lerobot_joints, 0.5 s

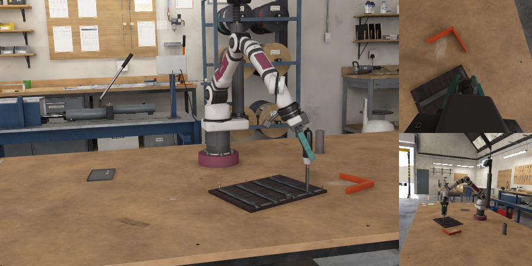R joints -10 43 82 16 57 -102, 487 186 131, 9 41 -91, 98 -22 0, 27. Camera 1698 -378 447, -97 17 -18, 18 98 -3
{"j1.pos": -10.5, "j2.pos": 43.0, "j3.pos": 82.4, "j4.pos": 16.1, "j5.pos": 56.9, "j6.pos": -101.7, "grip.pos": 34}

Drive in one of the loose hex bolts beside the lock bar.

{"j1.pos": -10.4, "j2.pos": 43.6, "j3.pos": 82.6, "j4.pos": 16.6, "j5.pos": 56.2, "j6.pos": -102.0, "grip.pos": 0}
